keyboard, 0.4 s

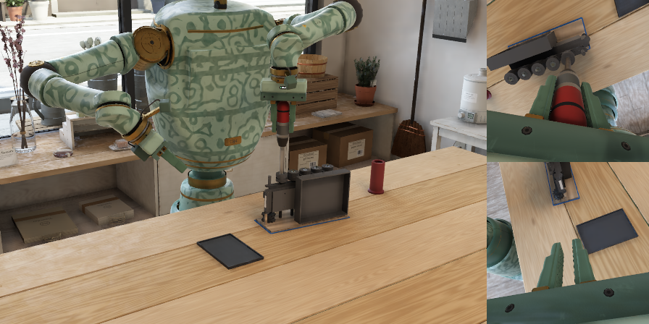R -143 483 1378, 64 71 28, 40 0 -92, 14. L 104 426 1511, 1 100 1, -99 1 11, 31. Base. Camera 680, 0 32 95, 100 -1 0

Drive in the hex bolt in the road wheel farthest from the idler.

L> f1 x31
